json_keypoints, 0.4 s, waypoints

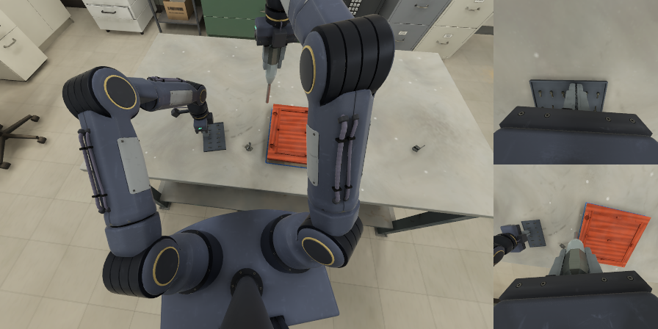R 561 -174 312, 1 0 -100, -2 -100 0, 34. L 557 88 15, 0 0 -100, 100 -9 0, 2. Base. Camera 36 -10 689, 45 -7 -89, -16 -99 0
{"right": {"points": [560.0, -173.9, 432.1, 561.6, -147.1, 312.0, 560.5, -201.1, 312.1]}, "left": {"points": [557.0, 88.0, 135.0, 567.9, 87.2, 15.0, 546.2, 89.3, 15.0]}, "base": [0.0, 0.0, 0.000]}

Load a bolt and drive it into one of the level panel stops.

{"right": {"points": [560.2, -173.9, 433.2, 561.5, -163.5, 313.2, 561.1, -184.5, 313.2]}, "left": {"points": [556.6, 87.7, 152.2, 566.6, 86.2, 32.2, 546.5, 88.1, 32.2]}, "base": [-0.1, 0.0, 0.000]}
